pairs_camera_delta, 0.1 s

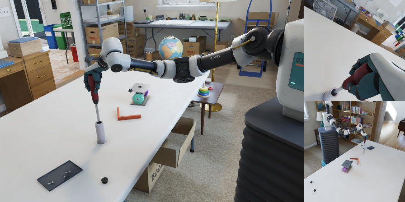R -255 -50 1077, -7 91 41, -78 -31 55, 21, tips 16 31 124, 23 65 125, 7 70 125, -10 43 56, -22 42 51. Base. Camera 682, -4 -90 -43

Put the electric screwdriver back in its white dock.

position x=+0 y=+12 z=+5 rotation rx=-0.6 ry=-0.2 rz=+0.5 grip=-15 thumb thumb_x=-1 thumb_y=+19 thumb_z=-7 index index_x=-1 index_y=-4 index_z=-1 middle middle_x=-1 middle_y=-14 middle_z=-6 ring ring_x=+0 ring_y=+0 ring_z=+0 little little_x=+1 little_y=-1 little_z=+1 | base forward=+0 left=+0 turn_left=+0.0
